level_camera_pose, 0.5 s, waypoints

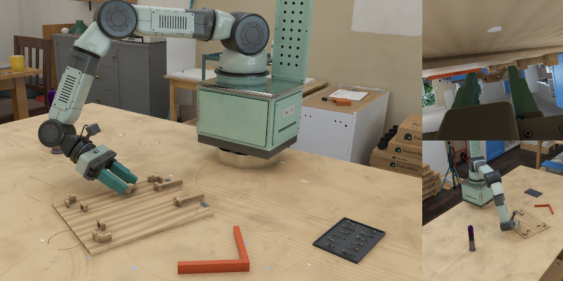R -201 452 969, 83 47 -31, 35 0 94, 40. Camera 485, 1 33 95, 100 -2 0
R450613492583547469535500594040

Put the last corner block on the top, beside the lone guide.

R458604488568570478532500595033
